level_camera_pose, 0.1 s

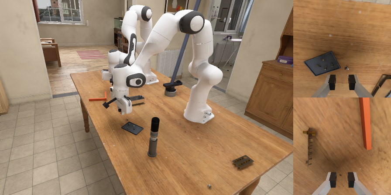R -240 551 1308, 0 100 0, -100 0 3, 21. L -120 533 853, 0 100 0, -57 0 82, 24. Camera 630, 3 45 89, 100 -6 0
R440638577500600500400500503021 L470633463500600500443500582024

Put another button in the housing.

R431638586500600500401500511021 L469642467499600500442500582024
